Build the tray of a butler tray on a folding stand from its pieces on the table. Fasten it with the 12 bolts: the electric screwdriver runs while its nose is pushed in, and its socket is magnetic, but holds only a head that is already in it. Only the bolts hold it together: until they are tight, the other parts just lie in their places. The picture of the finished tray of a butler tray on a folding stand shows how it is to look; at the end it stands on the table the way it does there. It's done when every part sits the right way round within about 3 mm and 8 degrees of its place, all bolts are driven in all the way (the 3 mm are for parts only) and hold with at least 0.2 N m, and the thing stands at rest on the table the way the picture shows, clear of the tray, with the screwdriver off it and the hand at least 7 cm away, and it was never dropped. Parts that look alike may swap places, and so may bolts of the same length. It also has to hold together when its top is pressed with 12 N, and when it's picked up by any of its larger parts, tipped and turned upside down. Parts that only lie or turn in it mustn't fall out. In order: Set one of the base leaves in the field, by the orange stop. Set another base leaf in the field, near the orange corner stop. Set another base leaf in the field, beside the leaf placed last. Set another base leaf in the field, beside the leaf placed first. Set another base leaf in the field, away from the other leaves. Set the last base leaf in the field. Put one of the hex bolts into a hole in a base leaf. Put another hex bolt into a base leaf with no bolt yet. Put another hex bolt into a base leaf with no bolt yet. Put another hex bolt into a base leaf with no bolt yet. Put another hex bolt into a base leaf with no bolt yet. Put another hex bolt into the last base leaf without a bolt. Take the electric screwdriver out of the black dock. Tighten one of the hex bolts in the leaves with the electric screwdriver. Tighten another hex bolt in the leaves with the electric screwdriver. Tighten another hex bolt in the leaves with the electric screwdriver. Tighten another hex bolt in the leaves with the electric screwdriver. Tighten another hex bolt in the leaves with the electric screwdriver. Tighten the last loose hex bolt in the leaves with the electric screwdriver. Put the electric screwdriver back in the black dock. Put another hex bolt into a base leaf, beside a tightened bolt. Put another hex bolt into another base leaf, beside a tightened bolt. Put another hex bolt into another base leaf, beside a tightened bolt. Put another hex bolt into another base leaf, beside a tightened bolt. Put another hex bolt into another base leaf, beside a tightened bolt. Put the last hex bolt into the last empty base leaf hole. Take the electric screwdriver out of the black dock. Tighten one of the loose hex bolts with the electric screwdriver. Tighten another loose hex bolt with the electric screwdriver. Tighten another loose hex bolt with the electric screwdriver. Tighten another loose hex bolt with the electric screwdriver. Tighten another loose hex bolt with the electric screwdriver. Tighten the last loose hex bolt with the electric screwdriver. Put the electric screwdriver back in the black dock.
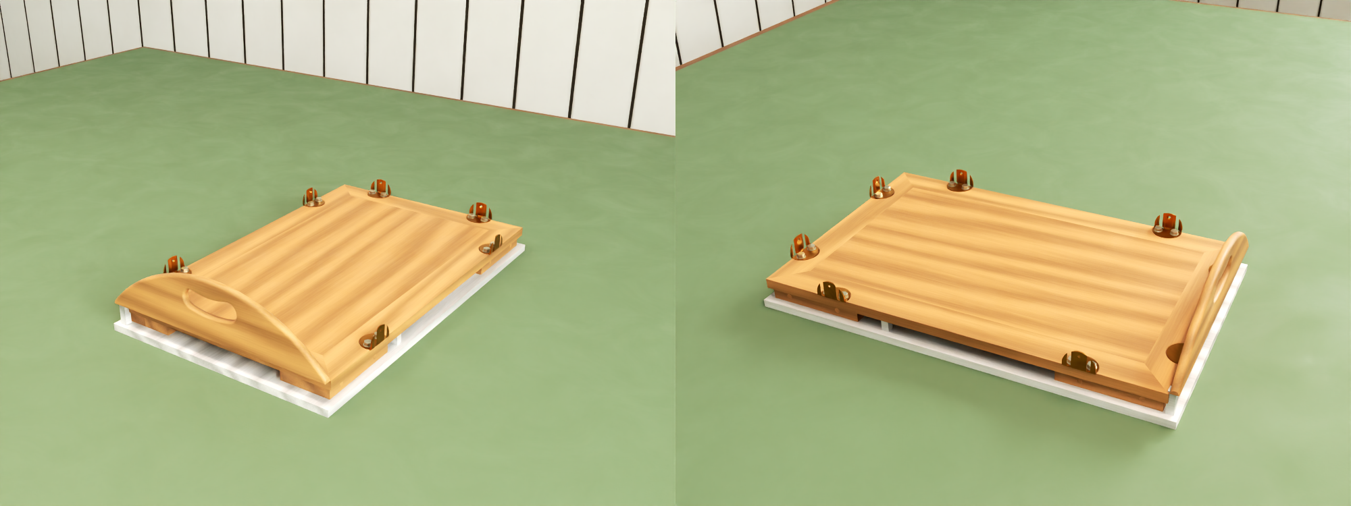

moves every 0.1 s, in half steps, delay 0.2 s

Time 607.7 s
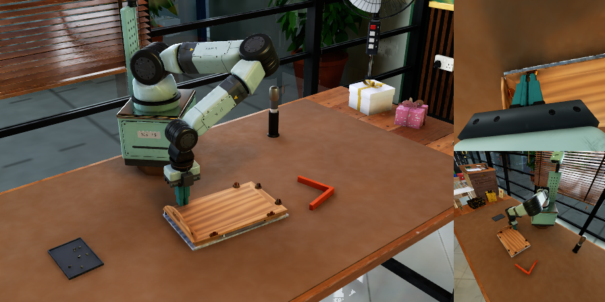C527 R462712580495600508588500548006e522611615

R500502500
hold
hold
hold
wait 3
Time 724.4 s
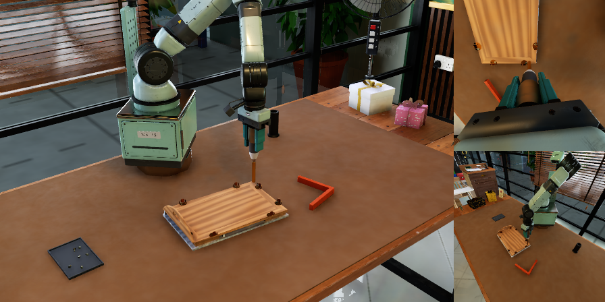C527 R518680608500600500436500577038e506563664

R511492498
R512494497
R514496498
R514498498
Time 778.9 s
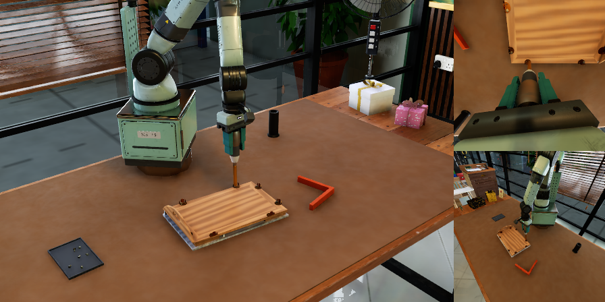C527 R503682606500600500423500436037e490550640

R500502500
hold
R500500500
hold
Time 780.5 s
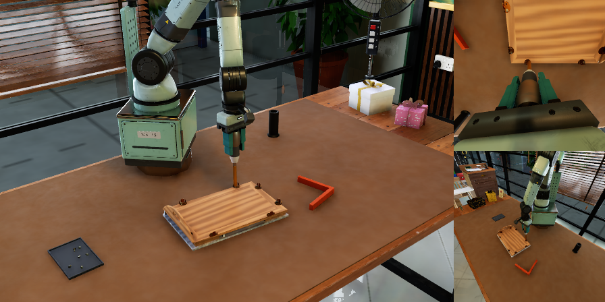C527 R503683606500600500423500436037e490550639

hold
hold
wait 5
R500500497
hold
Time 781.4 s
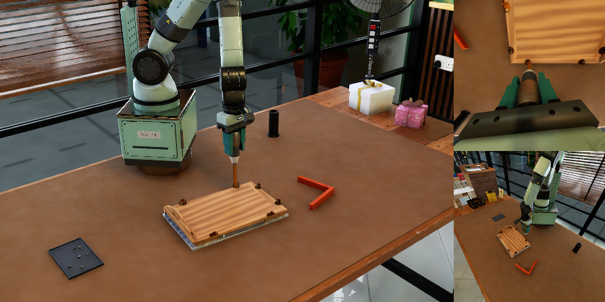C527 R503683606500600500423500436037e492551641

hold
hold
hold
hold
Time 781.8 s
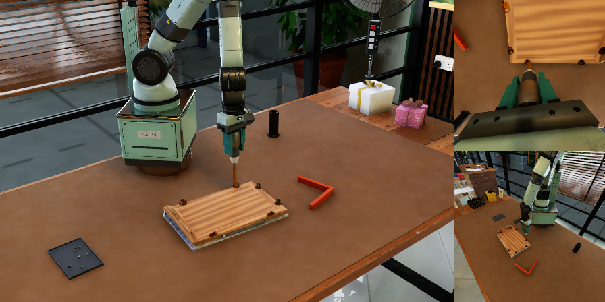C527 R503683605500600500423500436037e492551641

hold
hold
hold
Re505504506
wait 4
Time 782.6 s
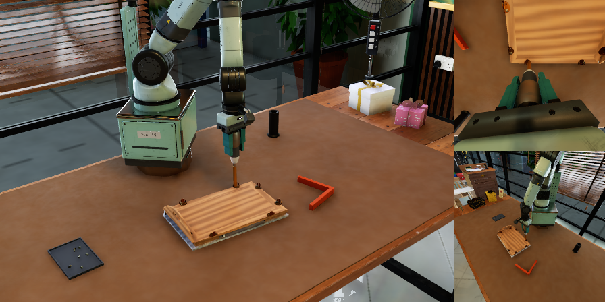C527 R503683605500600500423500436037e493552642

hold
R500500500
hold
R500502500
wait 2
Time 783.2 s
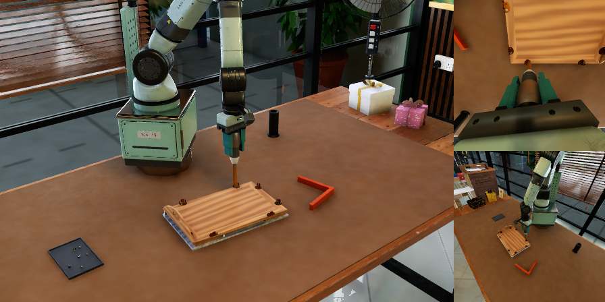C527 R503683606500600500423500436037e493552641

hold
hold
hold
hold
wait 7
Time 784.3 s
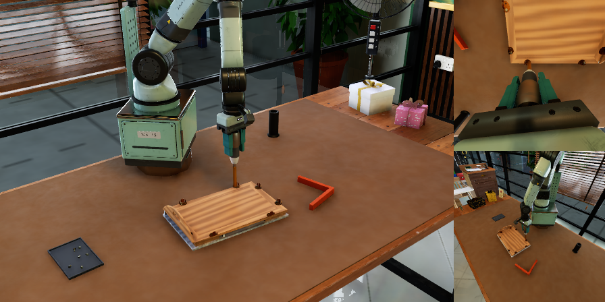C527 R503683606500600500423500436037e493552641

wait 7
R500502500
R500504500
R500506500
hold
hold
hold
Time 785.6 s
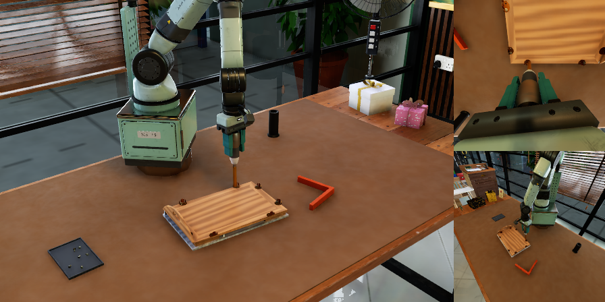C527 R503684606500600500423500436037e493552641

R501504498
hold
R500506500
R500504500
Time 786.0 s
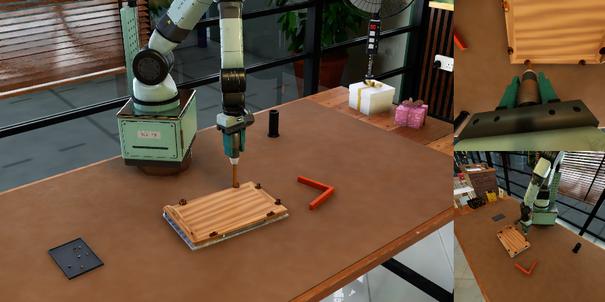C527 R503684606500600500423500436037e493552641

hold
R501504498
R500506500
hold
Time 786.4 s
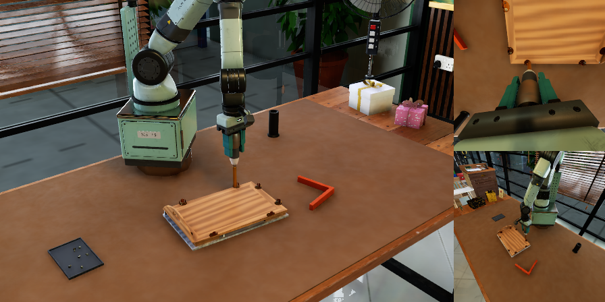C527 R503684606500600500423500436037e493552641

hold
hold
hold
R501506498
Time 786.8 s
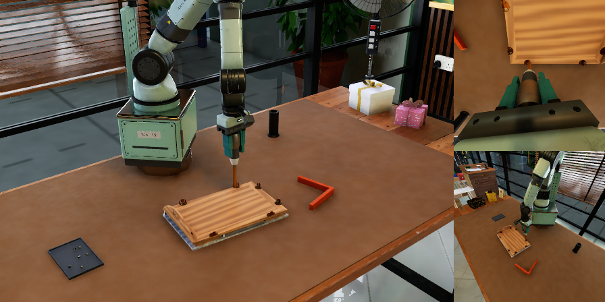C527 R503684606500600500423500436037e493552640

hold
hold
R500504500
hold
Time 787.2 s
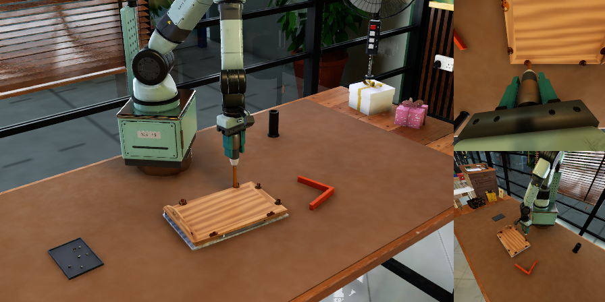C527 R503685605500600500423500436037e494553640

hold
hold
R500506500
hold
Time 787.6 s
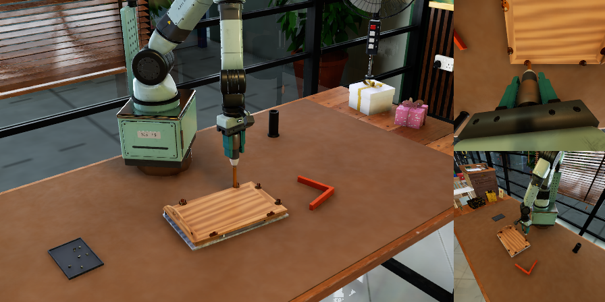C527 R503685605500600500423500436037e494552640

hold
hold
hold
hold
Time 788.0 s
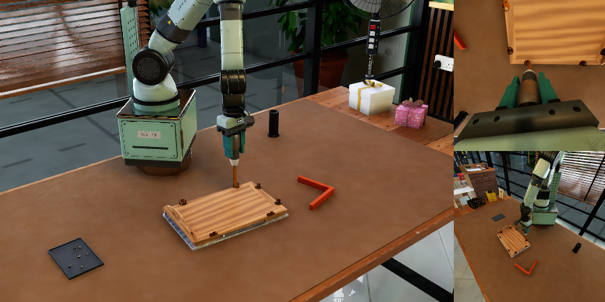C527 R503685606500600500424500435037e494553640

hold
R500506500
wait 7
Re517510514
hold
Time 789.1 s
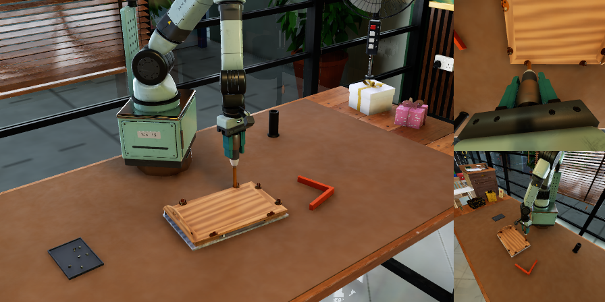C527 R503685606500600500423500436037e494553640

hold
hold
R500504500
R500500500500494500500
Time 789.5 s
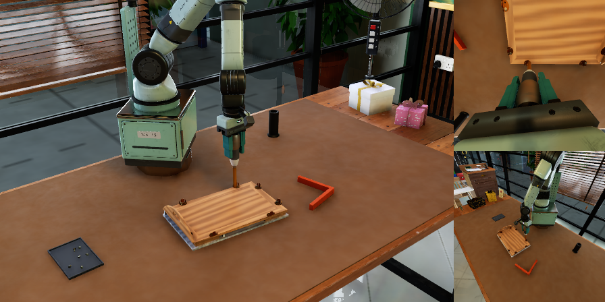C527 R503685606500600500423500436037e496554642

R500494500500490500500
R500480500498492499500
R500472500
R500476500
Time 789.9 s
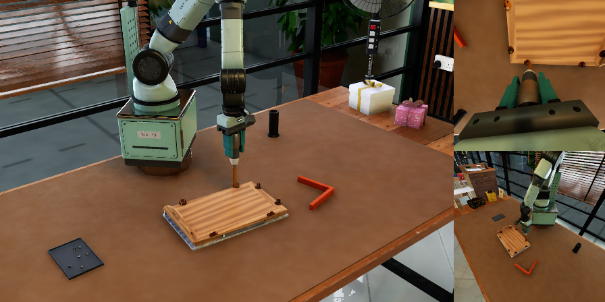C527 R503684606500600500426500432037e495553643

hold
R500496500
hold
hold
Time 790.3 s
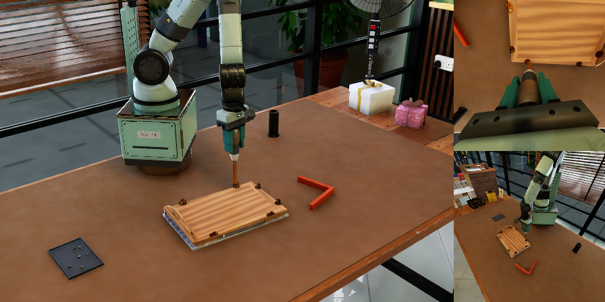C527 R502680605501600499427500432037e492551645

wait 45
R500496500
R501494498
R503488495
R503484492
R508484481
